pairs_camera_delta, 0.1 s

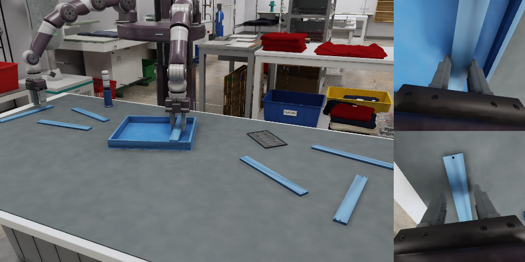R -775 -137 1641, 0 93 38, 84 20 -50, 50. L -75 -13 1340, 0 92 38, 100 3 -7, 32. Base. Camera 532, 0 -92 -38

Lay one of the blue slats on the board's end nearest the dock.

R: position x=+0 y=+0 z=+0 | L: position x=+0 y=-2 z=-1 rotation rx=-0.1 ry=+0.1 rz=-0.1 grip=-10 | base forward=+0 left=+0 turn_left=+0.0
